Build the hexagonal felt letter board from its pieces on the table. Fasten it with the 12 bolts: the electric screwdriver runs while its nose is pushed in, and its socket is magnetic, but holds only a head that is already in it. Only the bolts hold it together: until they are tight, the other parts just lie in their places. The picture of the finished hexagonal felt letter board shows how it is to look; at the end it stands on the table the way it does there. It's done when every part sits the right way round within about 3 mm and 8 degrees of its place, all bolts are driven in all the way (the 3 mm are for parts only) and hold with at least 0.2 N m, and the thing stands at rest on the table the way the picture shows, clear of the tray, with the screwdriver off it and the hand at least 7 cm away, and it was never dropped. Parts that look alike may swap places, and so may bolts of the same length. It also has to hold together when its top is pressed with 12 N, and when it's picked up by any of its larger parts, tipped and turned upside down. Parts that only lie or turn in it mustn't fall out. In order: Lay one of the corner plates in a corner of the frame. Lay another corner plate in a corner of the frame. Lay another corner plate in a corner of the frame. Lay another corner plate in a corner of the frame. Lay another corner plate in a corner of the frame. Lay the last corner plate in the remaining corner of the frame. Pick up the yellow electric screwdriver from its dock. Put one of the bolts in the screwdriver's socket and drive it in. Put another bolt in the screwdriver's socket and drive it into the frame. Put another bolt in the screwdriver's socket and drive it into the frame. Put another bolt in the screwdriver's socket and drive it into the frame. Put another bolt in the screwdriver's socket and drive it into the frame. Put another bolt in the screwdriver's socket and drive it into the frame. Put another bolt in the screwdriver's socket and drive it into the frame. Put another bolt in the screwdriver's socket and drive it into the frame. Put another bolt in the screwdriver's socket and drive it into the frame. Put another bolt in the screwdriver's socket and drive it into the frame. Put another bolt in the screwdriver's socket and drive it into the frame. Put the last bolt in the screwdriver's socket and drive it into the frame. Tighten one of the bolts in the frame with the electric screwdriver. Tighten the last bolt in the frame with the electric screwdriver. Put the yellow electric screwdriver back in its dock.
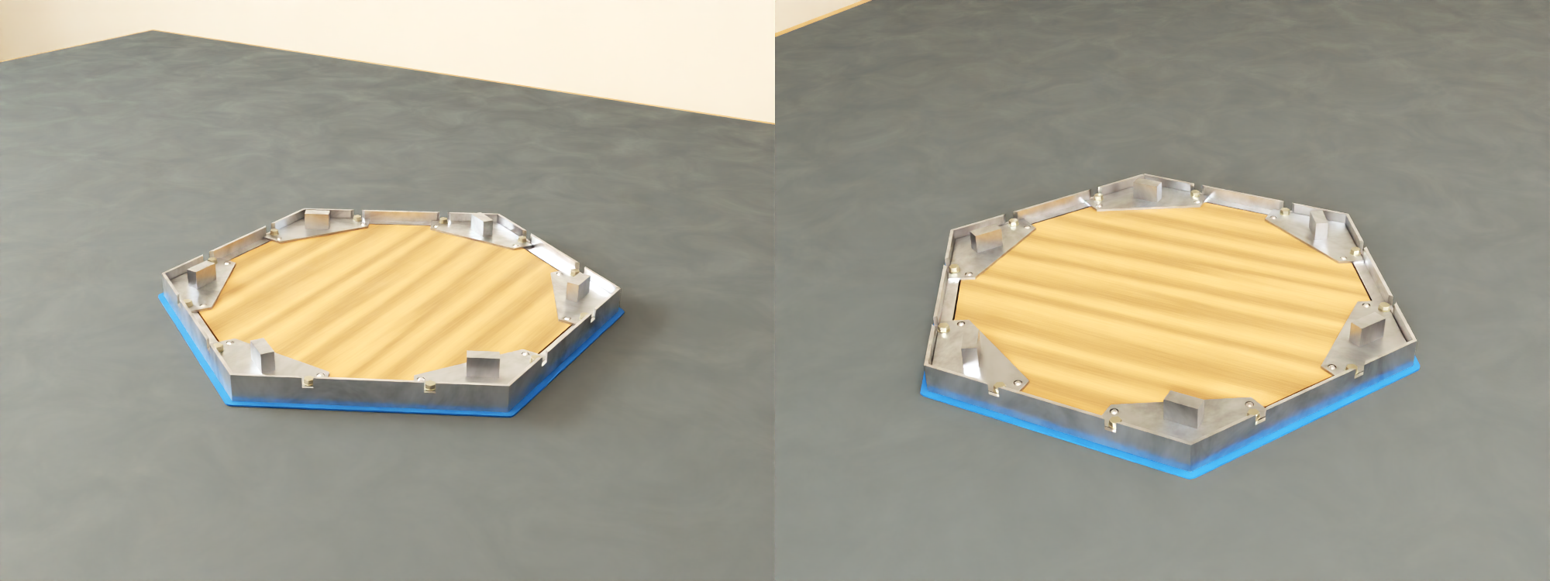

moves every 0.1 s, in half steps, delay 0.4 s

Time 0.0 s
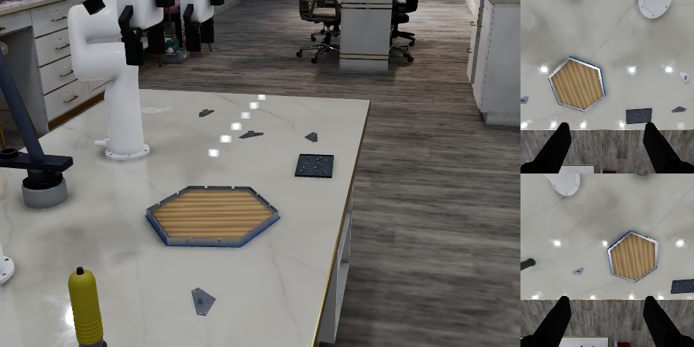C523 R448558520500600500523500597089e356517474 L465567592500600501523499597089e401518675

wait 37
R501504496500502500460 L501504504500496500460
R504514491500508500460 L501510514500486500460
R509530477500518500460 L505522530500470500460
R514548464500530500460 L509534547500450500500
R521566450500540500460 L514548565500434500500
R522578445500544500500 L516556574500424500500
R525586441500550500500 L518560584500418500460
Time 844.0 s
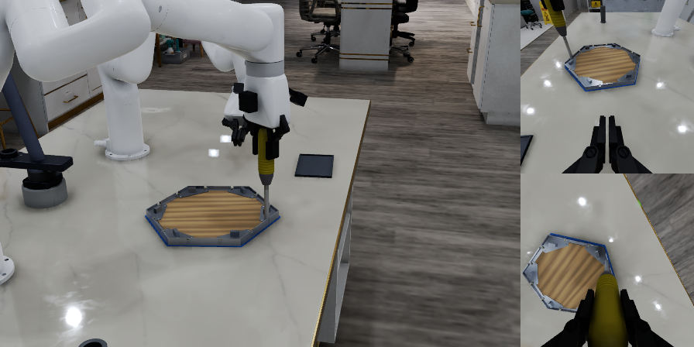C523 R502611542500600497556498417034e416535482 L483633619481552417403500523004e427520666

R500498500500612500500e499500496
R500498500500614500500e501502494
R498498500500612500500
R500498500500612500500e498498499
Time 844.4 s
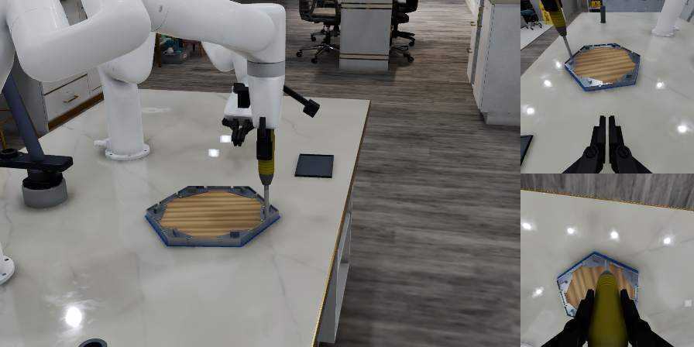C523 R502611541498600498468498405034e416535482 L483633619481552417403500523004e427520666

R500498502500612500500
R500498502500610500500e500500498
R500498500500610500500
R500498500500612500500
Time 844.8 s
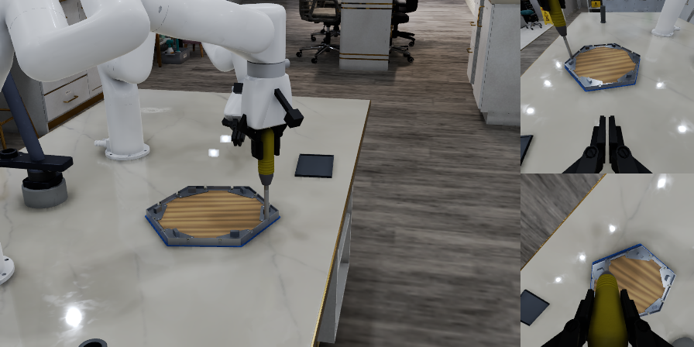C523 R502611541498600500408498462034e416535482 L483633619481552417403500523004e427520666

R502498500500600500500
R500498500500562500500
R500498500500520500500
R500500500500504500500
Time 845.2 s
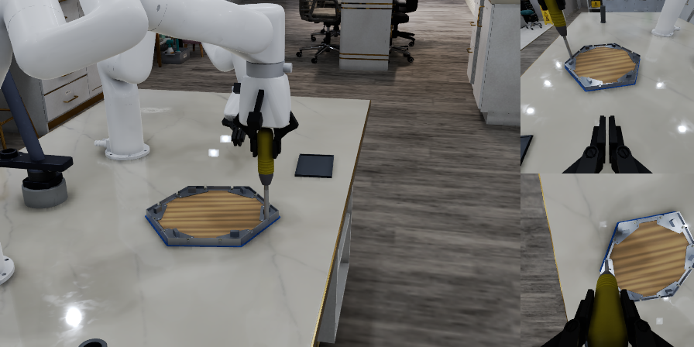C523 R501611542499600501405499532034e415535482 L483633619481552417403500523004e427520666

hold
hold
hold
hold
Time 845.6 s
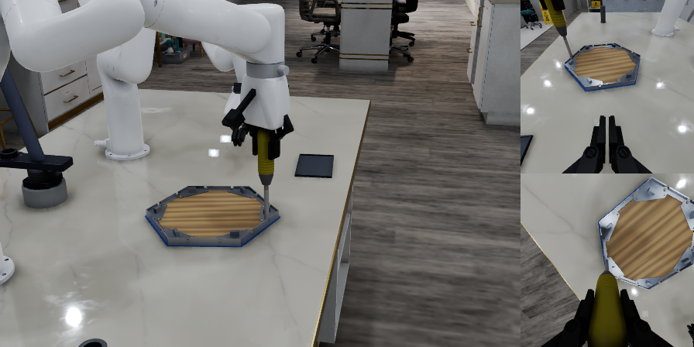C523 R502611542499600501424499565034e414533484 L483633619481552417403500523004e427520666

hold
hold
hold
hold
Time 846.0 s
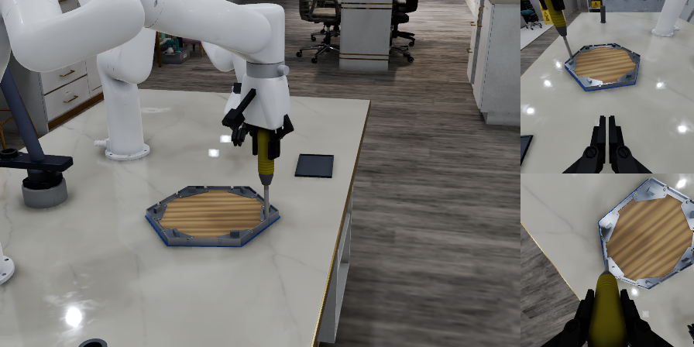C523 R502611542499600501424499565034e414533484 L483633619481552417403500523004e427520666

hold
hold
hold
hold
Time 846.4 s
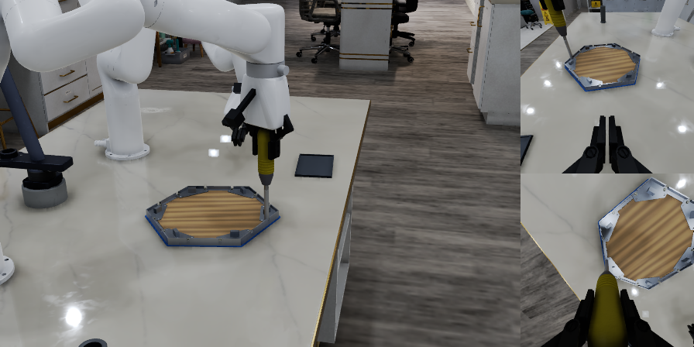C523 R502611542499600501424499565034e414533484 L483633619481552417403500523004e427520666

hold
hold
hold
hold
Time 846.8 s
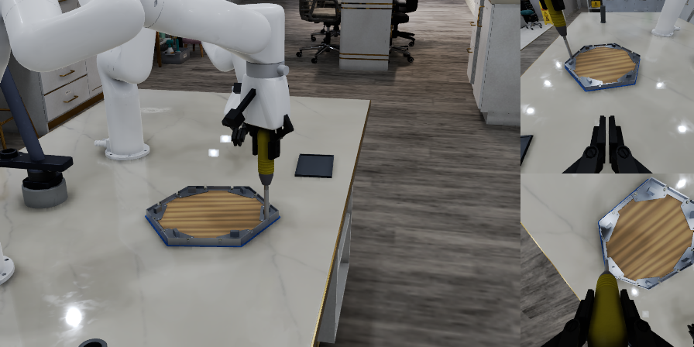C523 R502611542499600501424499565034e414533484 L483633619481552417403500523004e427520666

hold
hold
hold
hold
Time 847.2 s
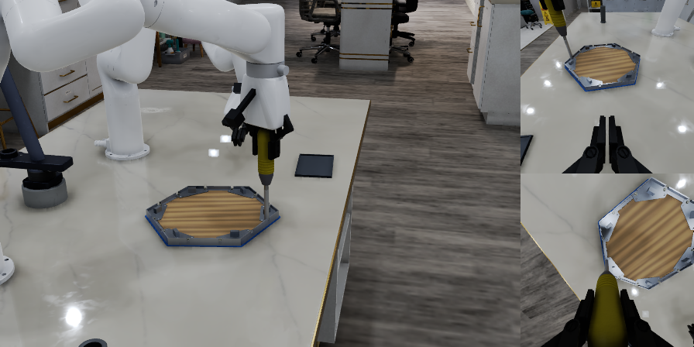C523 R502611542499600501424499565034e414533484 L483633619481552417403500523004e427520666

hold
hold
hold
hold
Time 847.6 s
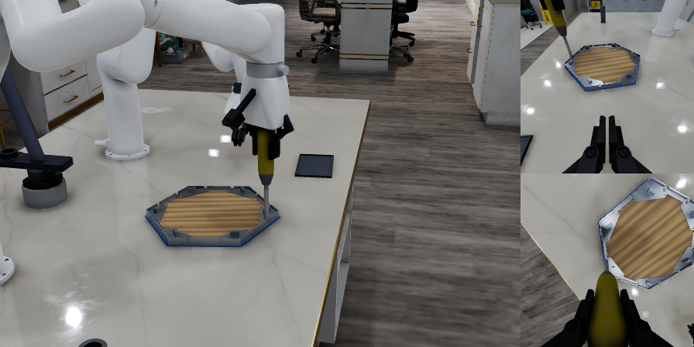C523 R502611542499600501424499565034e414533484 L483633619481552417403500523004e427520666

hold
hold
hold
hold
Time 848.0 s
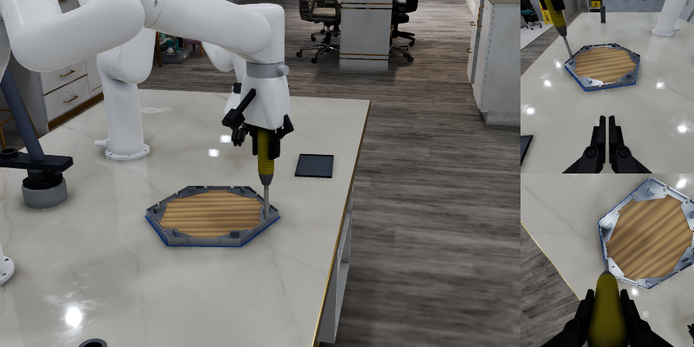C523 R502611542499600501424499565034e414533484 L483633619481552417403500523004e427520666

hold
hold
hold
hold
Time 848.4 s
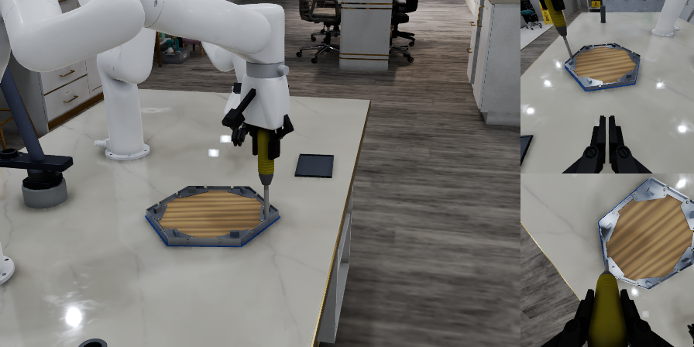C523 R502611542499600501424499565034e414533484 L483633619481552417403500523004e427520666

hold
hold
hold
hold
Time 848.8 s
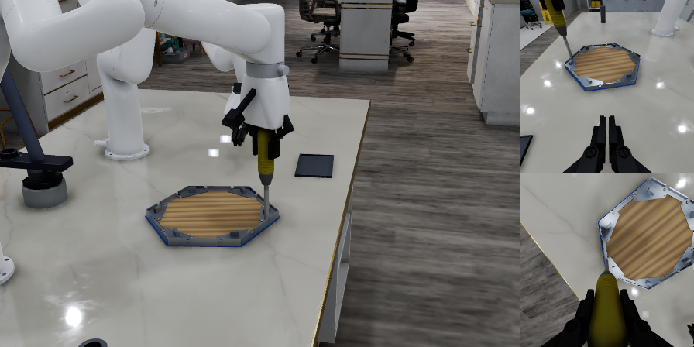C523 R502611542499600501424499565034e414533484 L483633619481552417403500523004e427520666

hold
hold
hold
hold
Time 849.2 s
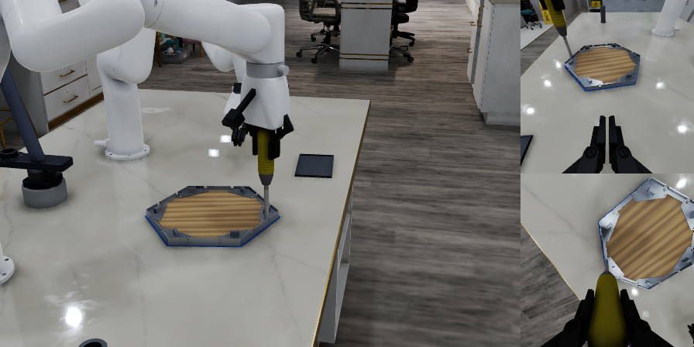C523 R502611542499600501424499565034e414533484 L483633619481552417403500523004e427520666

hold
R500498500
R500494500
R500492500
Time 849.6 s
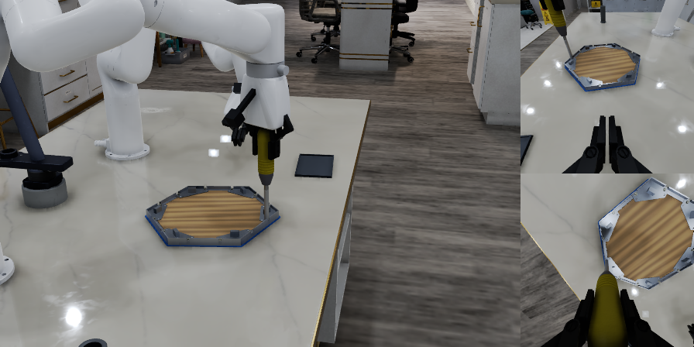C523 R502611542499600501424499565034e414533484 L483633619481552417403500523004e427520666

R500490500500496500500
R500486500500458500500
R500486500500412500500
R500496498500390502500
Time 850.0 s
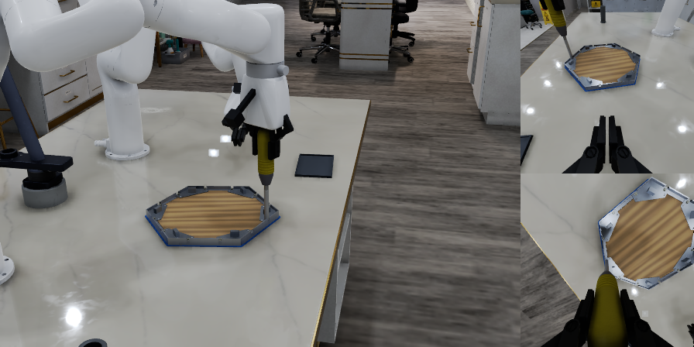C523 R501611542500600502424499565034e414533484 L483633619481552417403500523004e427520666

R500498500500386502500
R500496500500384500500e513516485
R500496500500386500500
R502498500500386500500
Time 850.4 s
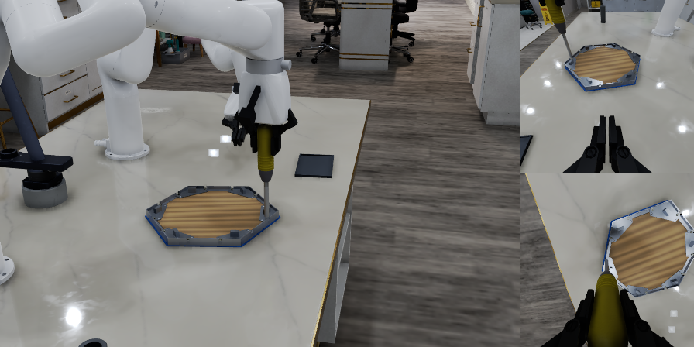C523 R501610541499600501404499528034e414534482 L483633619481552417403500523004e427520666

R500500500500384500500
R499500502500386500500
R500500500500388500500
R500500498500384500500
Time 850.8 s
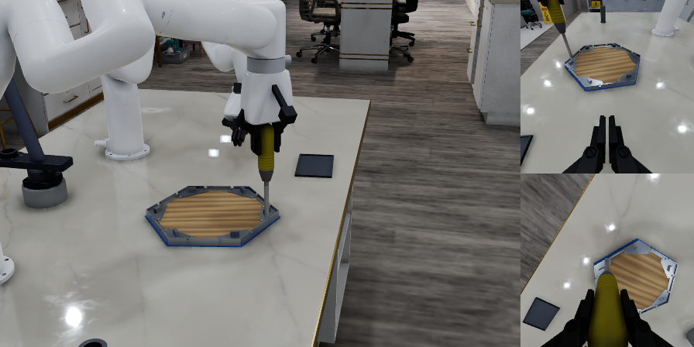C523 R502609541498600500422498437034e418539477 L483633619481552417403500523004e427520666

R501496498500386500500
R498498500500386500500
R499498502500386500500
R500500498500386500500
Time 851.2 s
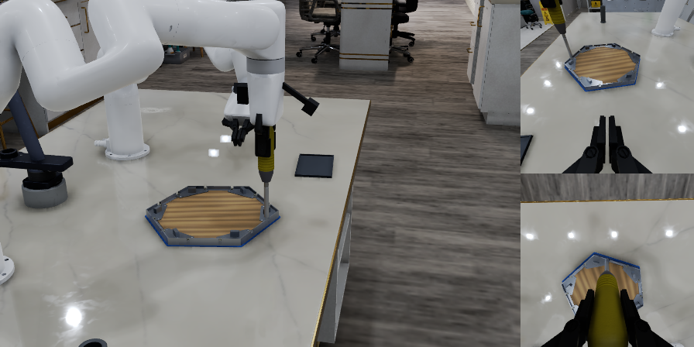C523 R502610541499600498485498401034e421543474 L483633619481552417403500523004e427520666

R501500498500384500500
R500500500500386500500
R501496504500392500500
R500498502498428500500
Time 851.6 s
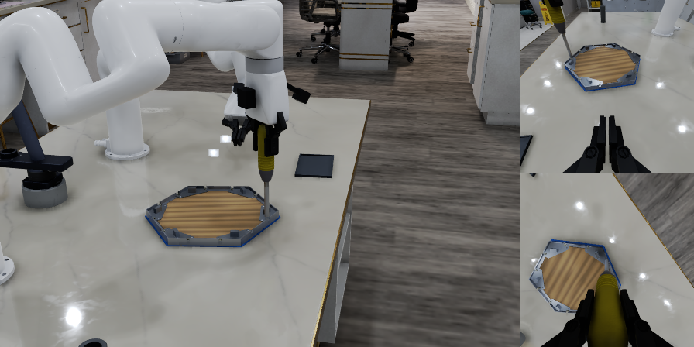C523 R502610542500600498573498431034e423548470 L483633619481552417403500523004e427520666

R501498498500474500500
hold
R500498500500500500500
hold
